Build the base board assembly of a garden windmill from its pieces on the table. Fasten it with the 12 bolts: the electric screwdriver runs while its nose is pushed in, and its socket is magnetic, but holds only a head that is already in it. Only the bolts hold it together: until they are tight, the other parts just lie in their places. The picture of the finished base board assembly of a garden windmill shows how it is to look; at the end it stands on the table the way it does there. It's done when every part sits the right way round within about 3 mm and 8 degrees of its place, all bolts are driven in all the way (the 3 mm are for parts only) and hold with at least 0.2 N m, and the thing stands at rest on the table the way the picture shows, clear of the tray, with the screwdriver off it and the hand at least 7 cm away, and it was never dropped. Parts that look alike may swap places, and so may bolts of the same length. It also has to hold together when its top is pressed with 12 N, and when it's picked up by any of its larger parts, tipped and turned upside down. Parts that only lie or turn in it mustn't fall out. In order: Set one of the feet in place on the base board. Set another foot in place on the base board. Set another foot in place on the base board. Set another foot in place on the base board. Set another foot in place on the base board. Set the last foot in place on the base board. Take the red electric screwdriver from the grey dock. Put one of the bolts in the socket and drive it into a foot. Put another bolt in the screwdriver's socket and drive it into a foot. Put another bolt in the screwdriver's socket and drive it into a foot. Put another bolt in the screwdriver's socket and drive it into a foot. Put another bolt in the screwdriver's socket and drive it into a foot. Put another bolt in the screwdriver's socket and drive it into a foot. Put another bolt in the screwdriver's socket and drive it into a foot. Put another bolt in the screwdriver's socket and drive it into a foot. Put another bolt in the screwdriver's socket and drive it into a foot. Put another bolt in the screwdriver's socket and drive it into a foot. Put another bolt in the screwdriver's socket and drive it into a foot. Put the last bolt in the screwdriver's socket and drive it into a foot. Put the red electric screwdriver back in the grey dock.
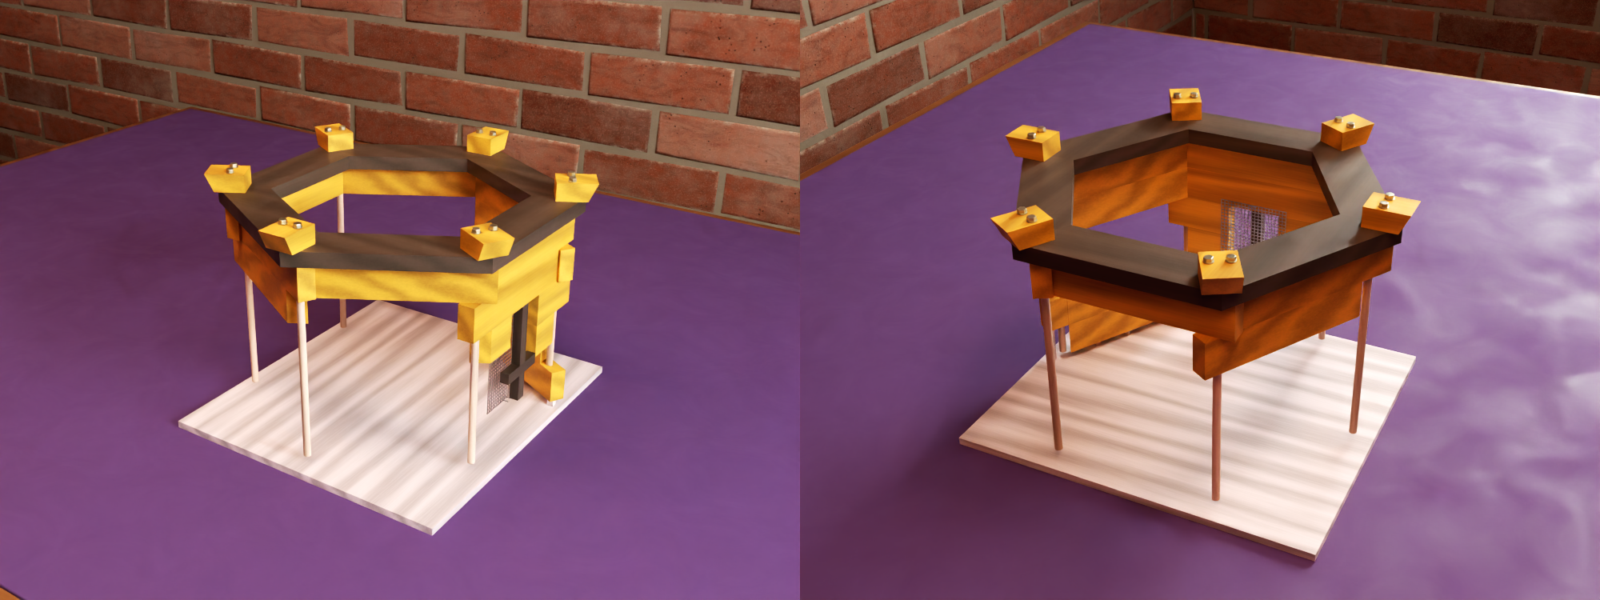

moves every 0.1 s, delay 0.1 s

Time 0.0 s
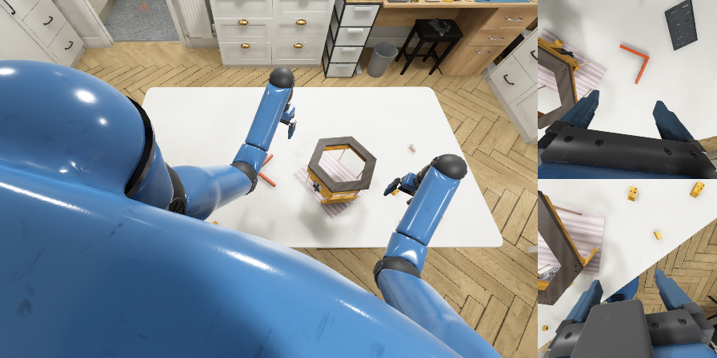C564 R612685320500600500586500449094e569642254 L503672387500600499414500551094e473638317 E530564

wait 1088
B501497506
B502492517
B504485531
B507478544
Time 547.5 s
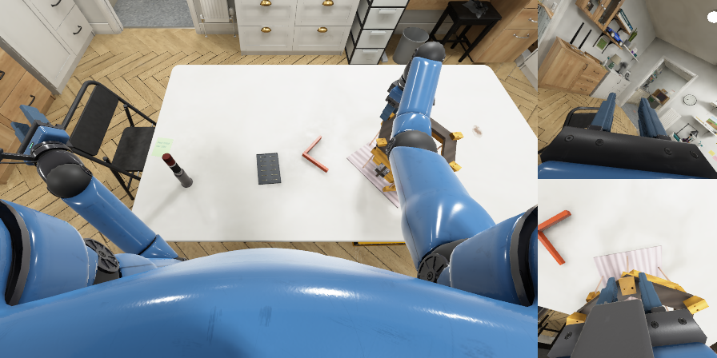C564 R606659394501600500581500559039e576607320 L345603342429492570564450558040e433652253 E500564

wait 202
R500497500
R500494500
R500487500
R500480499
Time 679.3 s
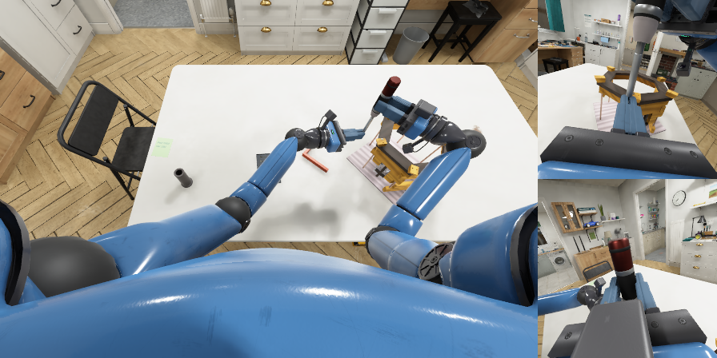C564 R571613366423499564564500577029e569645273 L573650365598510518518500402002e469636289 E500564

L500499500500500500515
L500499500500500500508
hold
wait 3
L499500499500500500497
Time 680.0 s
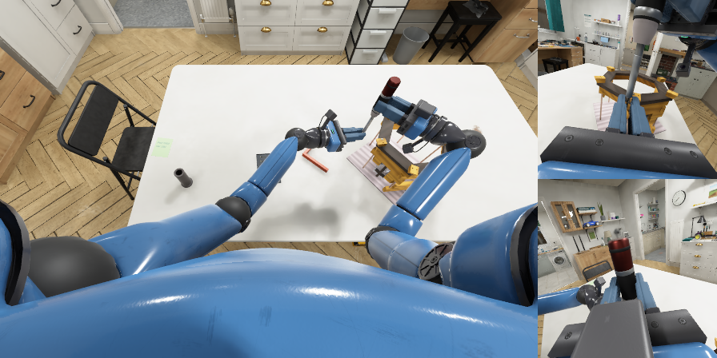C564 R571613366423500564564500577029e569646273 L573649365598510518518500402010e470636289 E500564

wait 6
L497500499
R502498499 L494500498
R506498498500502500500 L490499498
R515497497501504499500 L486499498502500501500
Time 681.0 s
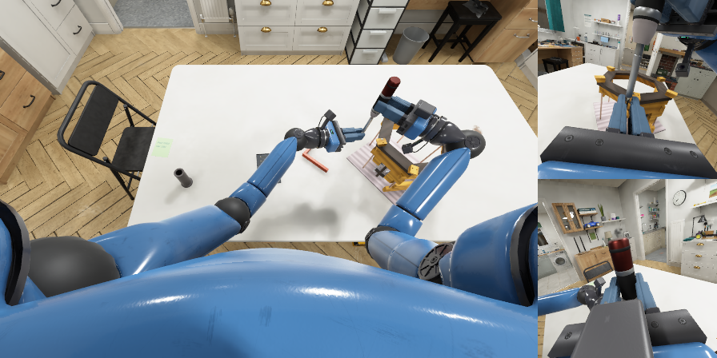C564 R571613366423499563563501577029e569646273 L572649365598510518518500402010e469636289 E500564

R523496494501506499500 L484500498506501502505
R529496493500507500500 L484504497511504505500
R533498492500508500500 L483507498518506509500
R531500493500507500500 L482511499523508512500
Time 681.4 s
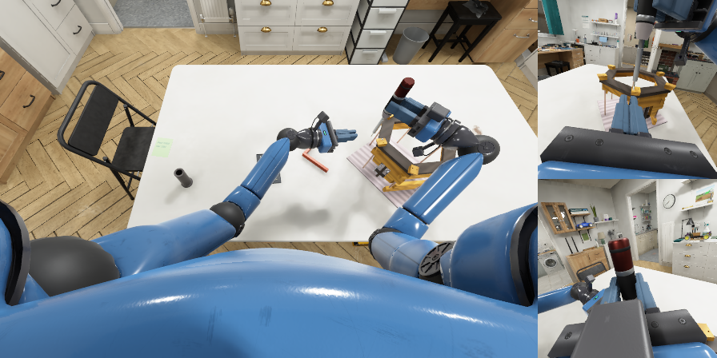C564 R581612364428500570570500572029e572645271 L566650364598513516515510402005e465639287 E500564

R523503495500506501500 L482513499526510513500
R513505497500504501500 L481513500528511514500
R505507498 L481513500528512515500
R501506499 L481513500527513515500
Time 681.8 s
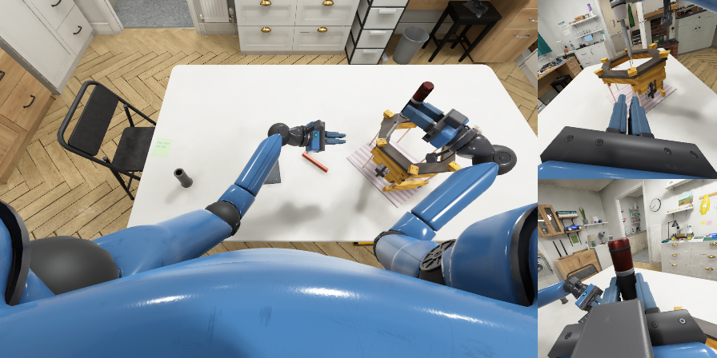C564 R591613362434499575575501566029e573645269 L558655363596524511499543410010e462639287 E500564

R500504499 L481513500527514514500
L480514500526515514500
L480514500526515515500
L480514500525516515500
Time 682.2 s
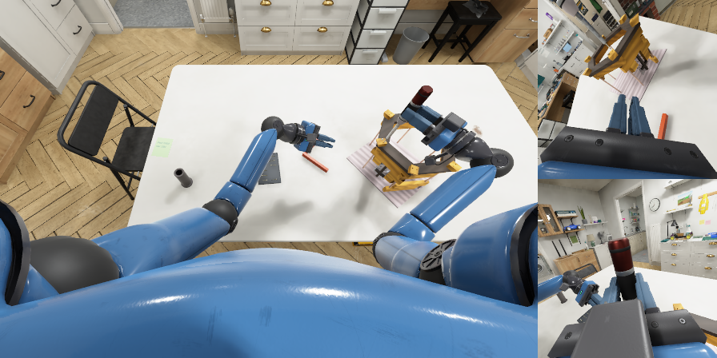C564 R592616361435499576576501565029e573646269 L549662364590544505467575442010e460639289 E500564

L479515501524518515500
L478515502523519515500
L478515501522520515500
L479515500522521515500
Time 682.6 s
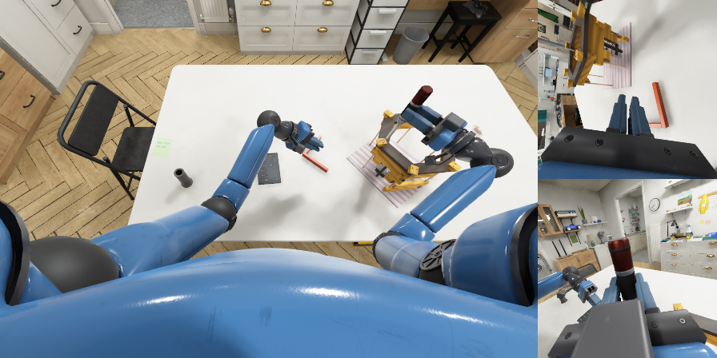C564 R592616361435500576576501565029e573646269 L540668364579561502440578484010e460639290 E500564

L478515501521522515500
L477514501519523516500
L476514500518523516500
L476514500517524516500
